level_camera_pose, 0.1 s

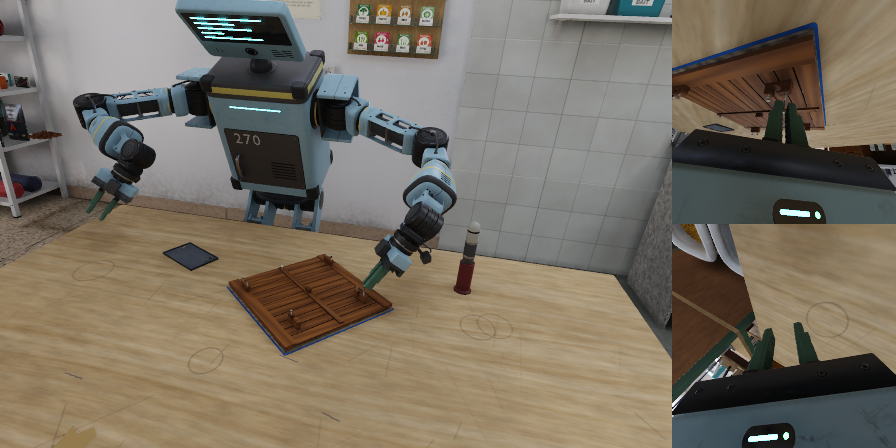R -667 511 1146, -55 77 -33, 80 59 4, 28. L 108 574 923, -57 82 -6, 7 -2 -100, 6. Base. Camera 646, 2 41 91, 100 -4 0
R333628536445577467580559504028 L527643481443582494507498400006 B500500500

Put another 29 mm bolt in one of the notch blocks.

L527644481443582494508498400000
